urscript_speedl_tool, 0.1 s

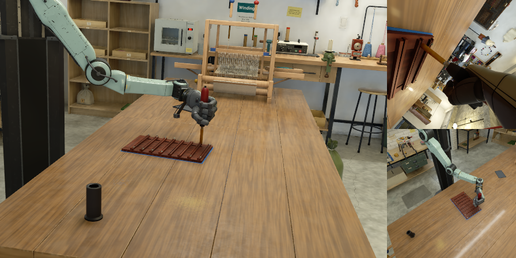R 59 420 1623, -12 8 -99, 99 12 -11, 0, tips 44 78 122, 27 51 78, 7 49 78, -13 43 74. Base. Camera 566, 2 28 96, 100 -7 0

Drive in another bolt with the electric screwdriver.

speedl(in_tool([0.000, 0.000, 0.000, 0.00, 0.00, 0.00]), a=5)
rq_move(255)
set_thumb([0.000, 0.000, 0.000])
set_index([0.000, 0.000, 0.000])
set_middle([0.000, 0.000, 0.000])
set_ring([0.000, 0.000, 0.000])
set_base([0.000, 0.000, 0.00])
